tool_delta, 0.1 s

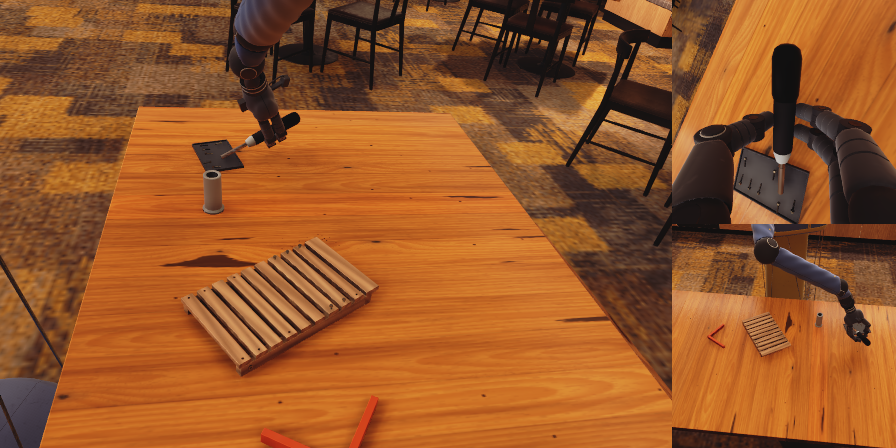R -111 632 1263, 15 85 51, 54 36 -76, 23, tips 0 -23 176, 15 22 178, -15 23 177. Base. Camera 708, 6 58 81, 100 -10 0

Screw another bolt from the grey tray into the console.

R501499499501500500485t500522491i500481493m500483494 B500500500
